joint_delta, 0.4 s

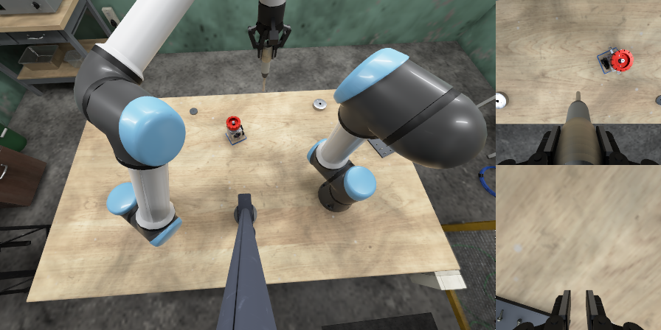R joints -58 -12 145 132 90 -11, 334 -599 74, 1 2 -100, 73 68 1, 16. L joints 39 27 47 74 90 39, 494 -108 412, 0 0 -100, 0 100 0, 37. Camera -103 -4 839, 38 -2 -92, -6 -100 0

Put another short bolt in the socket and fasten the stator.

R416597447547505590494 L500501497498500500490
